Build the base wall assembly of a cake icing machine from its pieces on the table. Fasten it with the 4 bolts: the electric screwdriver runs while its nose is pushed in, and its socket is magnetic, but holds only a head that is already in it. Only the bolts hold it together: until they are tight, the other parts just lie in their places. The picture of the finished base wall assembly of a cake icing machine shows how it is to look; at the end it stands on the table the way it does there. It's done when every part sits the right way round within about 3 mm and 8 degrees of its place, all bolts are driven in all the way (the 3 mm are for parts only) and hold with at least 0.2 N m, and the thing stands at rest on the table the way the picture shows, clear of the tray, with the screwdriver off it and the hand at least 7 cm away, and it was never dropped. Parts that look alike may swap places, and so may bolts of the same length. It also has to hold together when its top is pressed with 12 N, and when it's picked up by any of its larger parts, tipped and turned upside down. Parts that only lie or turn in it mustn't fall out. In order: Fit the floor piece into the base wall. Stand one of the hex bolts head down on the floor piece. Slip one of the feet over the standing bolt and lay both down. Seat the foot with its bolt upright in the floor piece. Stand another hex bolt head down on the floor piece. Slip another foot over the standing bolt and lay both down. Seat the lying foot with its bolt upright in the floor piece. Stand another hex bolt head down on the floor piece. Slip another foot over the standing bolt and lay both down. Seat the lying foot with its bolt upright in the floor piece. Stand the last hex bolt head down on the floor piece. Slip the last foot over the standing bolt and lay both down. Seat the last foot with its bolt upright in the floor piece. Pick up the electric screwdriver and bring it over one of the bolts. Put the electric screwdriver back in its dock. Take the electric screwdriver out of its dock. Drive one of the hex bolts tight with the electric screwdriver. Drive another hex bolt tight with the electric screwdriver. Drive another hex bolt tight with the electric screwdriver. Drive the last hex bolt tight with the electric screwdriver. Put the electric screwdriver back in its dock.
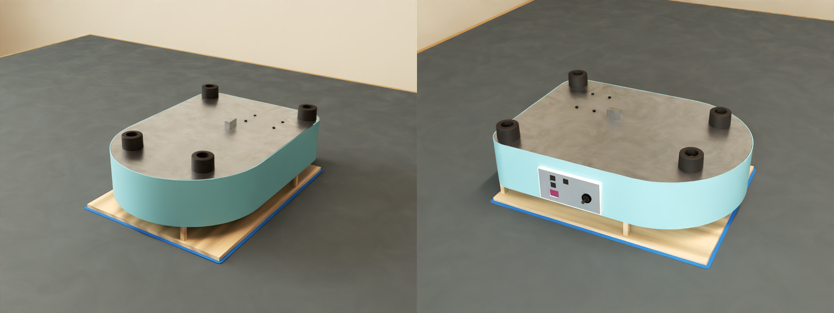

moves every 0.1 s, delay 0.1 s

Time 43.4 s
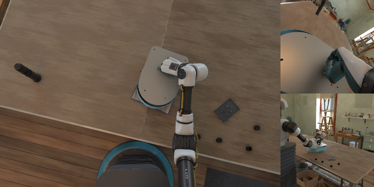C579 R532789331492599511410488542000t518535607i519553609m506545563r490543556l478542551e546759241

R497495494
R498495495
R498496496
hold
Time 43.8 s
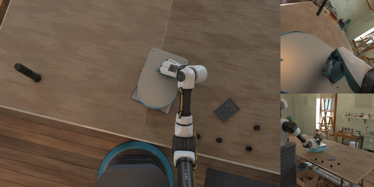C579 R531789329492599511410488541000t518535607i519553609m506545563r490543556l478542551e546760239

R498496497
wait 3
R499496498
hold
hold
R499495498500500500500
hold
R499496498499500501500
